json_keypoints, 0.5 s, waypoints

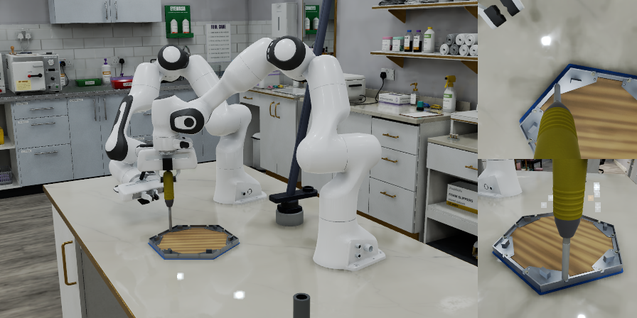R 434 -233 100, -20 94 -26, 98 21 0, 9. L 419 -110 198, -1 -4 -100, -94 34 0, 34. Camera 1062 1658 707, -45 -86 -23, -89 46 -2
{"right": {"points": [458.3, -346.6, 131.5, 419.6, -236.4, 100.3, 448.3, -230.2, 100.4]}, "left": {"points": [421.1, -105.2, 318.0, 394.1, -100.5, 198.1, 444.7, -118.8, 198.0]}}

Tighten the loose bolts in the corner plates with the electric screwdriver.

{"right": {"points": [458.3, -346.5, 131.5, 419.5, -236.3, 100.3, 448.5, -230.1, 100.4]}, "left": {"points": [421.0, -105.2, 316.1, 397.2, -101.7, 196.2, 441.5, -117.6, 196.2]}}
